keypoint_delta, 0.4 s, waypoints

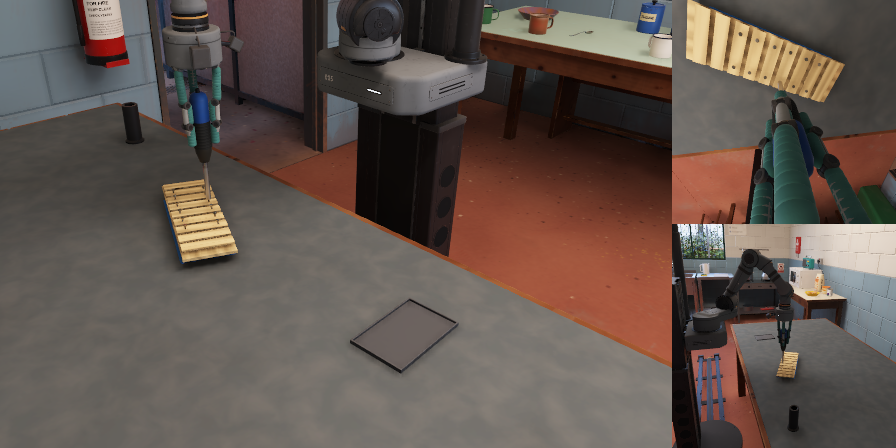R -250 436 1117, 1 100 0, -99 1 12, 34. Base. Camera 612, 1 49 87, 100 -1 0

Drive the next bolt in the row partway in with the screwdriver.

R501499499486501502514500498 B500500500
